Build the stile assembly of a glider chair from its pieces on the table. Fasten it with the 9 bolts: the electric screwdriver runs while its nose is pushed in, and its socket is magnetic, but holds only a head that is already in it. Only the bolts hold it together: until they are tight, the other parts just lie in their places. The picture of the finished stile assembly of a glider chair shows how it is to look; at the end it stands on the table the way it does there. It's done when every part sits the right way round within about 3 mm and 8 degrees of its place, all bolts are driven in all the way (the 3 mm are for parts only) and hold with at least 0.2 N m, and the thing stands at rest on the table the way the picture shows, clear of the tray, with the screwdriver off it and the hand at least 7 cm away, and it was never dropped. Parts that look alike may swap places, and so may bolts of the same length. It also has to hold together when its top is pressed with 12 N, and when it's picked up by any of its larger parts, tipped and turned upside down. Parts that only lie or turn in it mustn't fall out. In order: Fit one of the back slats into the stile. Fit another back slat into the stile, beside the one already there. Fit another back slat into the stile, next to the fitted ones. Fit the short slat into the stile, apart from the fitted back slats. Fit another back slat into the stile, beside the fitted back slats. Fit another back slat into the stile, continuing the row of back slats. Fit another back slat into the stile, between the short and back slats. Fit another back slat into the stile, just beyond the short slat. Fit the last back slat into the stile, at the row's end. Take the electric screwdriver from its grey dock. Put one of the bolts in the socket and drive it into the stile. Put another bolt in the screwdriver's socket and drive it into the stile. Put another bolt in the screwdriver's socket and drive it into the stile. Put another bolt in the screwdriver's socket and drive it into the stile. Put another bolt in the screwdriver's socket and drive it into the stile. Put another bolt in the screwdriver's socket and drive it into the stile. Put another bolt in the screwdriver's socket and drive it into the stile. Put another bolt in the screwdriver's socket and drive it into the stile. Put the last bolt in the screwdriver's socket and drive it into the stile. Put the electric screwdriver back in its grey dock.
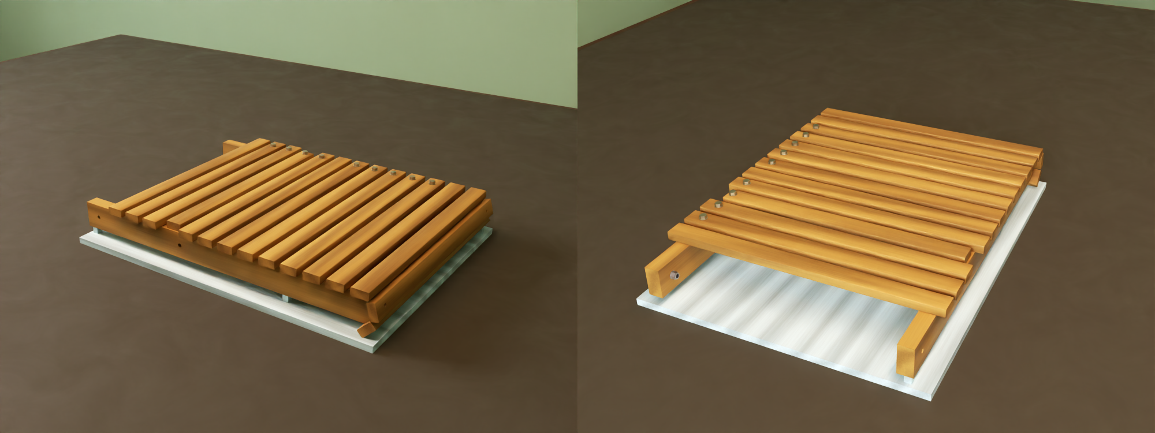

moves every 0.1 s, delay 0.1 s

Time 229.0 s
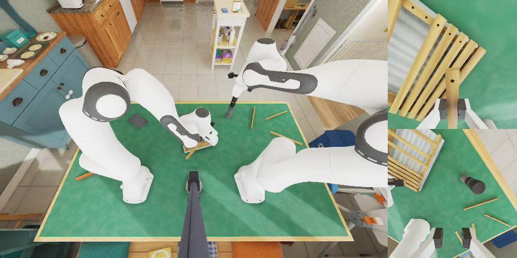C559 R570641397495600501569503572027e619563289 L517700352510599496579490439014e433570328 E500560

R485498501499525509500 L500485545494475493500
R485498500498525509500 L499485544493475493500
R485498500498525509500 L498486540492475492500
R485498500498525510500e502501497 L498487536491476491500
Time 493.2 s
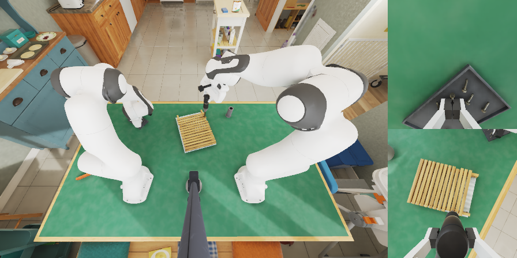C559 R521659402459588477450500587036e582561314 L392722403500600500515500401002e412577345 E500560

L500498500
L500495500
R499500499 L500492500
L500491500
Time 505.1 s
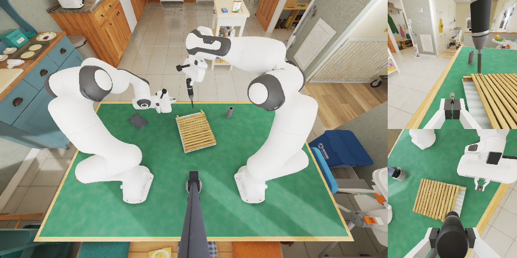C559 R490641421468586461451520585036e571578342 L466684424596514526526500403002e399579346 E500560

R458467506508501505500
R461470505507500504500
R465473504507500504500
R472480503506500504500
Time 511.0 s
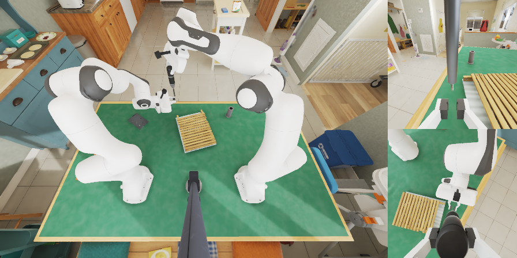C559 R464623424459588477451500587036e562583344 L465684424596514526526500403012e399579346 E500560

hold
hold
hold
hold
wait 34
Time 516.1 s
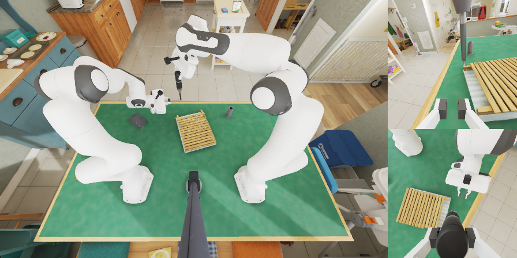C559 R478628417458588477451499587036e571572333 L456684421594525524521515403015e399575340 E500560

R545516479 L487503493517508520500
R545516479 L487503493516509520500
R545516479 L486503493516511520500
R544516479 L487503493516512520500
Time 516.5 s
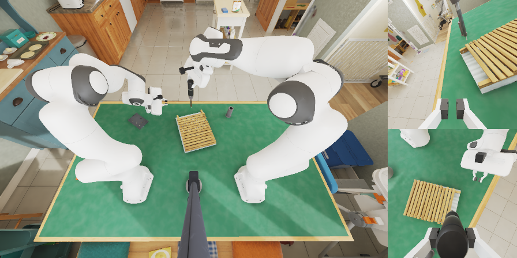C559 R497636408458588478451499587036e578564319 L450685418586545522501542409011e403570333 E500560

R542517480 L486504493515513519500
R538519482 L486504492514514519500
R531520485 L486505493514515518500
R522519489 L487504493514516518500
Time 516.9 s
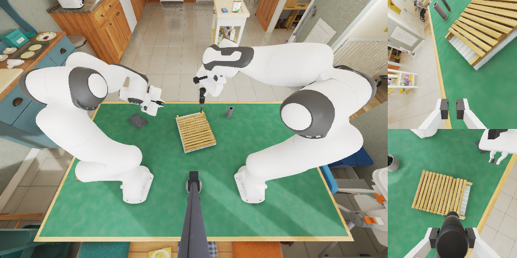C559 R515644400458588478451499587036e582560307 L443687415575563519471558424011e407567328 E500560

R513517495 L486505492513517517500
R506513498 L486504493513518517500
R502509499 L485505493512519516500
R501505500 L486505492511520516500
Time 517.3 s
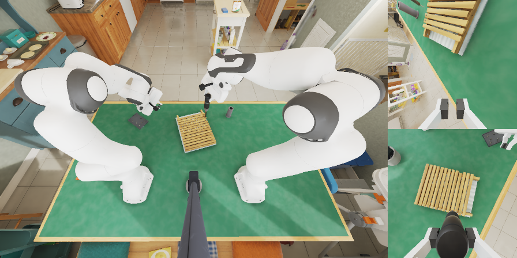C559 R522652397459588477451500587036e582559305 L437689412562577516439560449011e409565325 E500560

L485506492510520515500
L486507492509521514500
L485507492509521514500
L485506492509522513500
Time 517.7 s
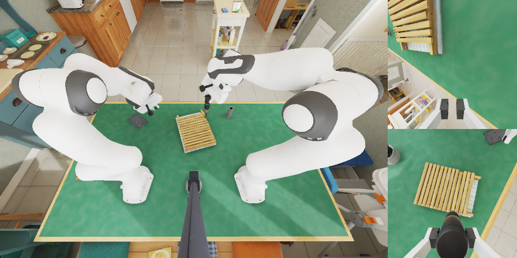C559 R522654397459588477451500587036e582560306 L431691409548587512415550480011e409564323 E500560

L485507491508523512500
L485508492507523512500
L484508492506523512500
L484509492505524511500
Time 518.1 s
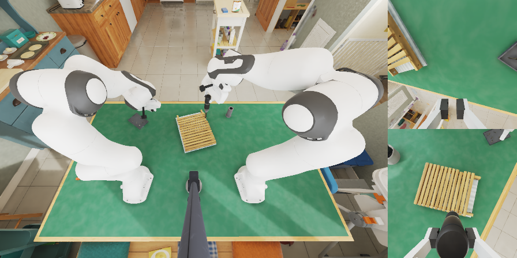C559 R522654397459588477451500587036e582560306 L424694405535593509407533517011e410564321 E500560

L485509492505525510500
R500499500 L485510492505525510500
L484510492504525509500
L484510492503525508500
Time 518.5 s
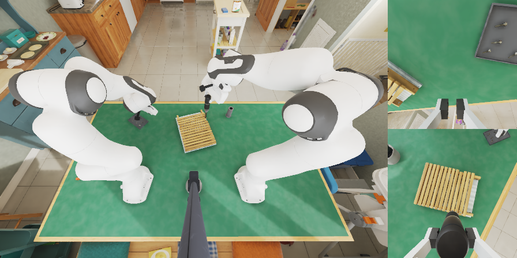C559 R522654397459588477451500587036e582560306 L417698402523597506417516553011e409564322 E500560

L484511492503525508500
L484511492502526507500
L485512491502526506500
L485512492502526506500
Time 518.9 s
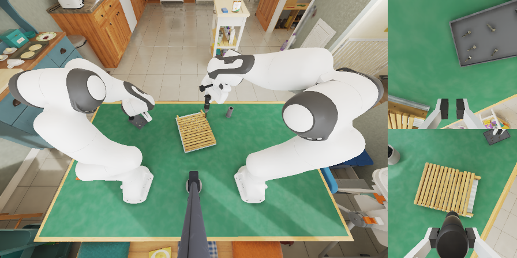C559 R522654397459588477451500587036e582560306 L411703398514599503442505581011e407565324 E500560

L484512491501526506500
L483512492501526505500
L484513492501526504500
L484513492500526504500
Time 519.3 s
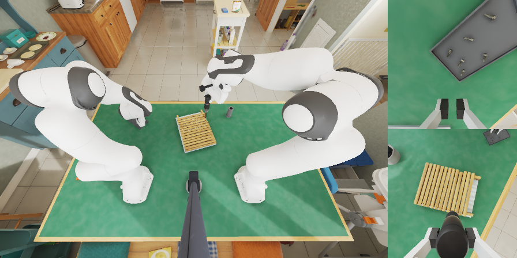C559 R522654397459588477451500587036e582560306 L404708395506600502479500598011e404566327 E500560

L484513492500527503500
L484512492500526502500
L487512492500522502500
L490509495500518502500
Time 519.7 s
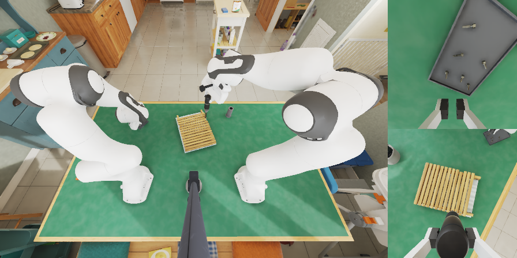C559 R522654397459588477451500587036e582560306 L397713391502600500519500598011e400568331 E500560

L493506496500513501500
L495503498500507500500
L498502499500503500500
hold
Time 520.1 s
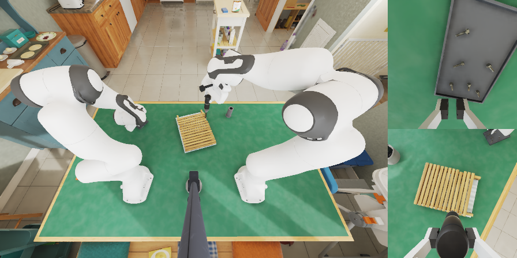C559 R522654397459588477451500587036e582560306 L394716390501600500539500592011e398570332 E500560

hold
hold
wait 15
R500499500 L500501500
R500500500 L500504500500501500500
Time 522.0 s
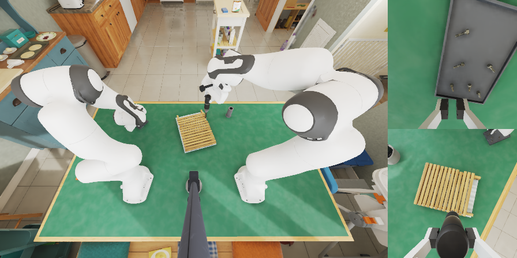C559 R522654397459588477451500587036e582560306 L394716390501600500540500592011e398570333 E500560

R501502501 L500508500
R501503501 L501511500500502500500
R501504501 L501511500
R501504500 L500509500
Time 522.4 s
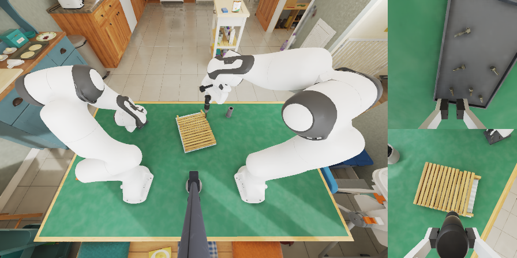C559 R522655397459588477451500587036e582560307 L394719390501600500541500591011e397572336 E500560

R501503500 L500506500
R501502501 L500503500
R500502501 L500501500
R500502500 L500501500
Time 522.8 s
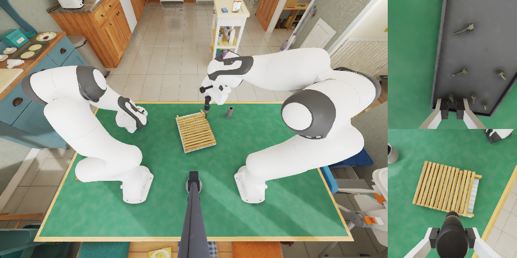C559 R522656397459588477451500587036e582560307 L394722390501600500542500591011e397574338 E500560

R500501500
R500501500 L500502500
hold
hold
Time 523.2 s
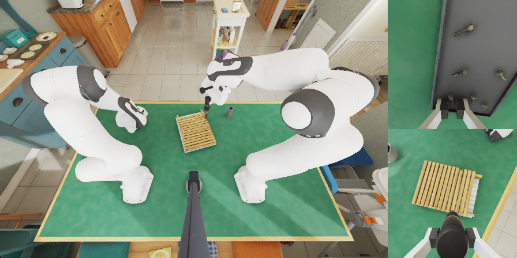C559 R522658397459588477451500587036e582560308 L394722390500600500542500591011e397574338 E500560

L500503500
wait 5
L500502500
R500500500
hold
R500500500 L500501500
hold
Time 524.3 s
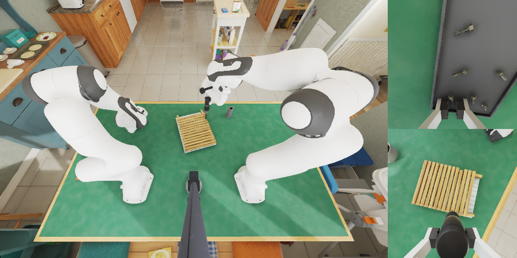C559 R522658397459588477451500587036e582560308 L394722390500600500542500591011e397574338 E500560

hold
hold
hold
hold
hold
hold
hold
L500500500
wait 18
L500499501
hold
hold
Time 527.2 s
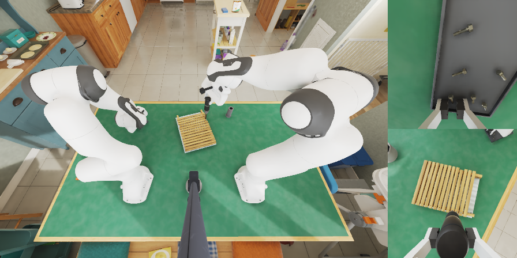C559 R522658397459588477451500587036e582560308 L394722390501600500542500591011e397574338 E500560

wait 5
L500500500500500500489
R500500500
R500500501
R499500501
R499500501
hold
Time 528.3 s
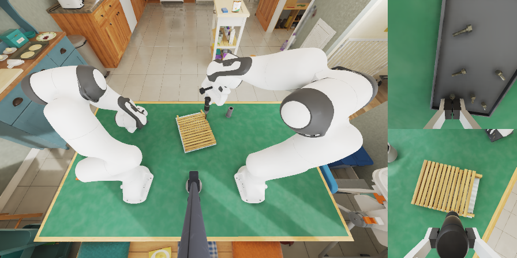C559 R522659397459588477451500587036e582560309 L394722390501600500542500591002e397574338 E500560

R501500500
R502500500
L500498500
L500496499
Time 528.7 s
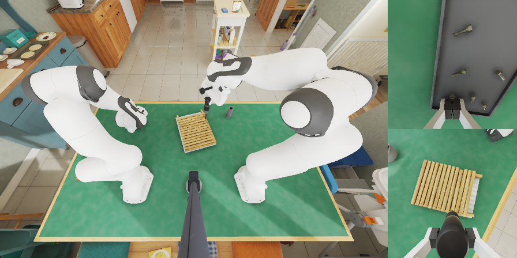C559 R522659397459588477451500587036e582560309 L394722390501600500542500591002e397574338 E500560

L500493500
R499501499 L500491500
L499492500
hold
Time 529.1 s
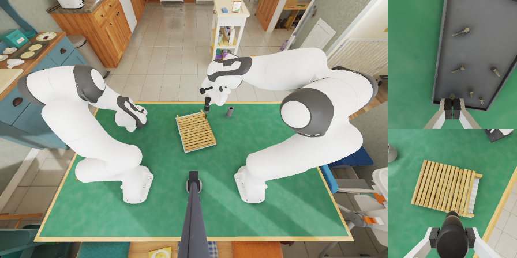C559 R522659397459588477451500587036e582560309 L394719390500600500542500591002e397572336 E500560

R501501499 L500500499
hold
R502500499
hold
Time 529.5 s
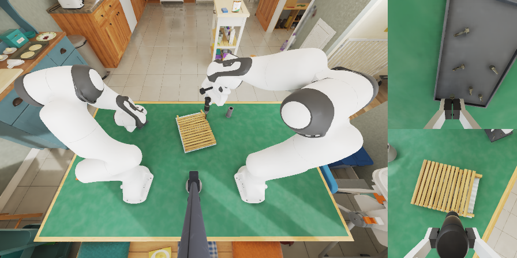C559 R522659397459588478451499587036e582560308 L394718390501600500542500591002e397571335 E500560

R500501500
R498501500
R498501499
hold
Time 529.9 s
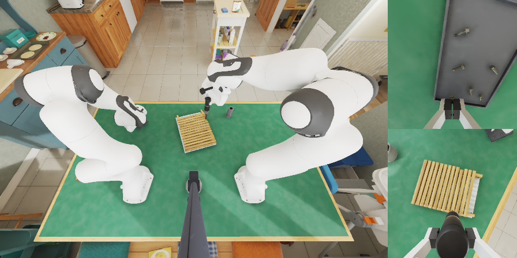C559 R523659397459588477451500587036e582560308 L394718390501600500542500591002e397571335 E500560

R500500499
R501500499
hold
R501500500
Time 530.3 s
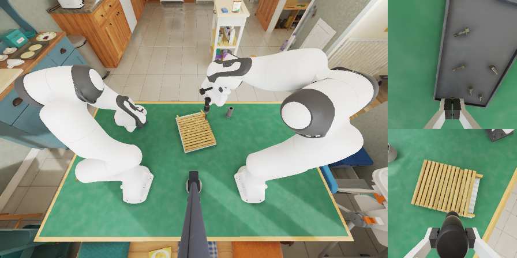C559 R522659396459588478451499587036e582560308 L394718390501600500542500591002e397571335 E500560

hold
hold
R499500499
hold
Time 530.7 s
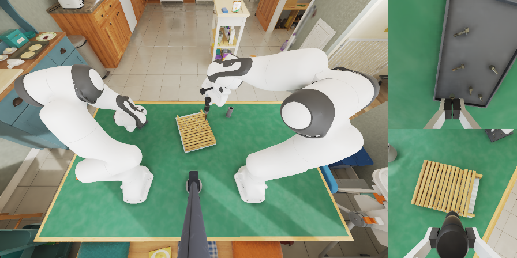C559 R523659397459588478451499587036e582560308 L394718390501600500542500591002e397571335 E500560

hold
R500500501
hold
R500500502
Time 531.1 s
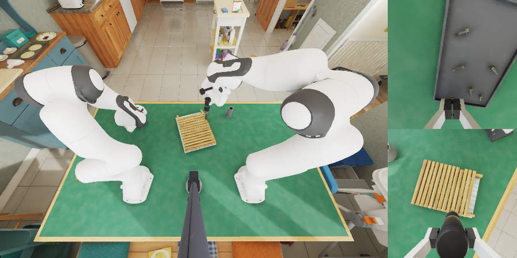C559 R522659397459589477451499587036e582560308 L394718390501600500542500591002e397571335 E500560

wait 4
R500501500
hold
hold
hold
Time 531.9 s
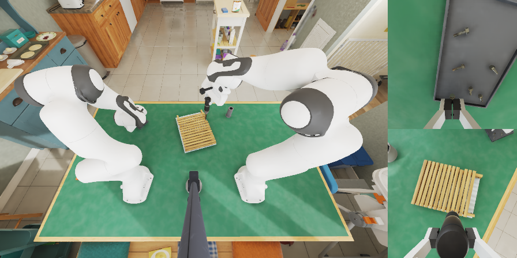C559 R522659397459588477451500587036e582560309 L394718390501600500542500591002e397571335 E500560

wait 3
R500502500
R500504500
hold
R500503500
R500504500
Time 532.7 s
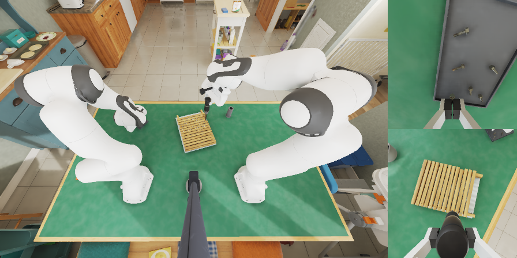C559 R522660397459588477451500587036e582560309 L394718390501600500542500591002e397571335 E500560

hold
R500504499
R500504499
hold
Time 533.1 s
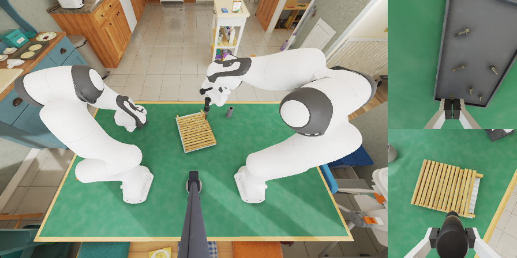C559 R522660397459588477451500587036e582560309 L394718390501600500542500591002e397571335 E500560

R500504500
hold
hold
hold
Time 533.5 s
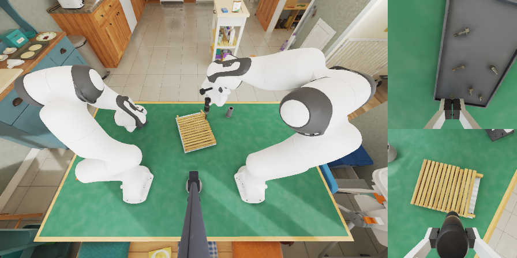C559 R522660397459588477451500587036e582560310 L394718390501600500542500591002e397571335 E500560

hold
hold
R500504499 L501499501500499500500
L503498502500496500500
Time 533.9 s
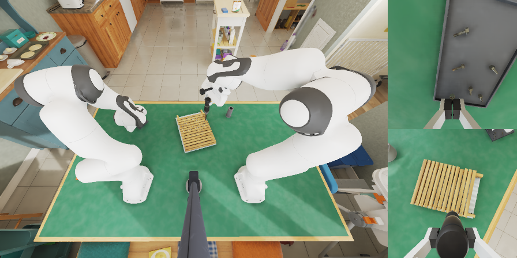C559 R522660397459588477451500587036e582560310 L394718390501600500541500591002e397571335 E500560

R500505499 L506496503500491500500
L510493504500485499500
L513489506500480499500
L516487507500476498500
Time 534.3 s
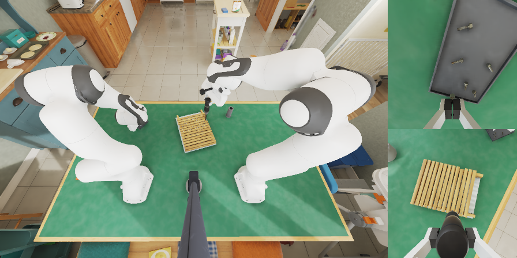C559 R522661397459588477451500587036e582560310 L397716391501600500525499597002e399570334 E500560

L517487508500474497500
L517487509500474497500
L518487509500474496500
L518486509499474495500
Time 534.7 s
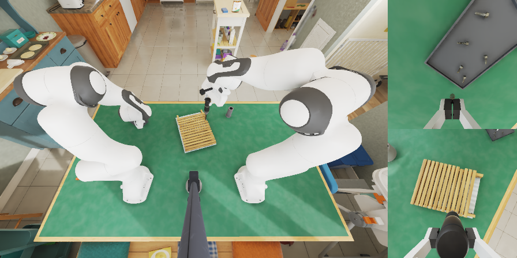C559 R522661397459588477451500587036e582560310 L404711395505600502486499599002e403568330 E500560

R500505499 L517487509499474495500
L517488510499474495500
R500505500 L518489509498474494500
L518489508498474493500
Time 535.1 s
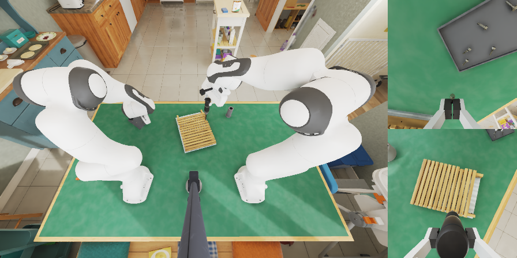C559 R522661397459588477451500587036e582560310 L410706398511599503453502588002e406566327 E500560

R500505499 L518488508498474493500
L518489509497474492500
L518490509496475491500
R500505499 L517490509496475491500
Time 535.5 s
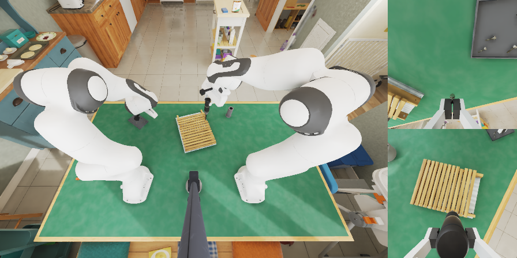C559 R522661397459588477451500587036e582560310 L419701402521598506420514558002e408565325 E500560

R500506499 L517490509495475490500
L517490508495476490500
L517492508494476489500
L518492509493477488500
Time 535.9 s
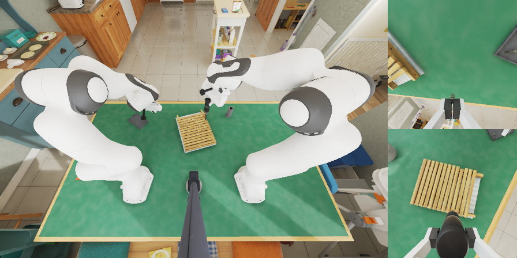C559 R523661397459588477451500587036e582560310 L427696406532594509407530524002e409565324 E500560

L517493508492477488500
L517492508492477488500
L517493508492478487500
L517494507491479486500
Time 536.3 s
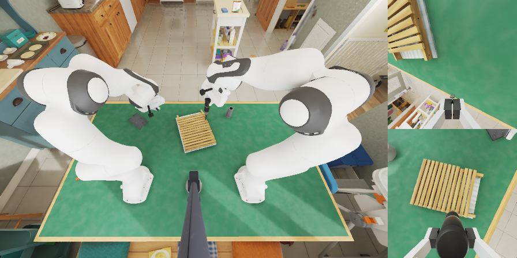C559 R522661397459588477451500587036e582560310 L434693409545588512413547486002e410565324 E500560

R500506499 L516494508490479485500
L516494508489480485500
L516495509488481485500
R500505499 L516495508488482484500
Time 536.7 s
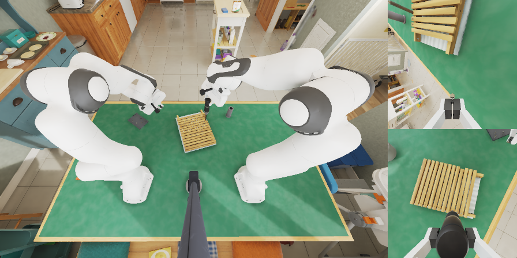C559 R523661397459588477451500587036e582560310 L440691412558580515431558457002e409566326 E500560

L516495508488482483500
L516495508487483483500
L516496507486484483500
L515496507485486482500
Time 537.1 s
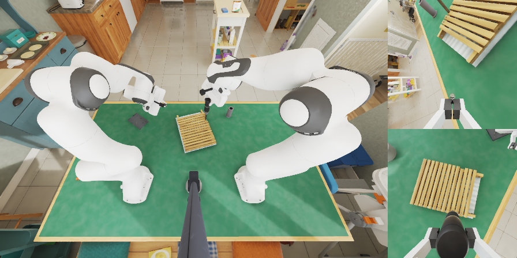C559 R523661397459588477451500587036e582560310 L448688416573566519465559428002e408567329 E500560

L515496507485487481500
L515496508485487481500
L516496507484488481500
L515497507484490481500
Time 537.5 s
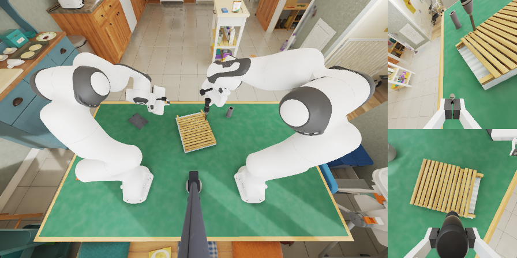C559 R523661397459588477451500587036e582560310 L455687419584549521496546411002e405570334 E500560

L515497508484491480500
L514497507483492479500
L514497506484494480500
L512497505486495483500
